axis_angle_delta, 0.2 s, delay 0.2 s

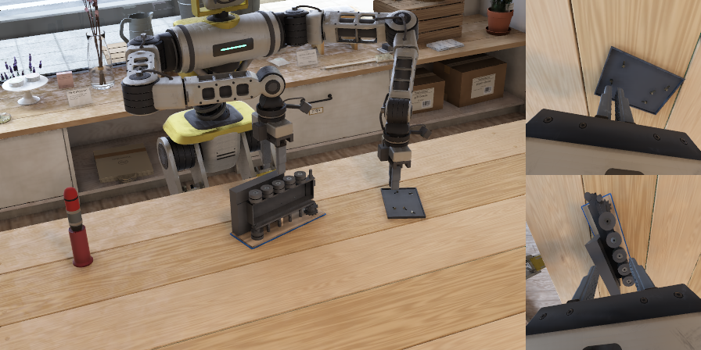R 434 -54 939, 1 1 -100, 100 8 1, 54. L 457 289 797, 0 0 -100, 95 -33 0, 8. Base. Camera 1830 -756 1752, -79 38 -47, 45 89 -4

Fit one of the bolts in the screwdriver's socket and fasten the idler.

right position: -1.8 -9.5 2.7; rotation: 0.02 0.02 -1.00 14.7
left position: -0.2 0.1 -0.9; rotation: 0.00 -0.01 1.00 14.6; gripper: 0.9
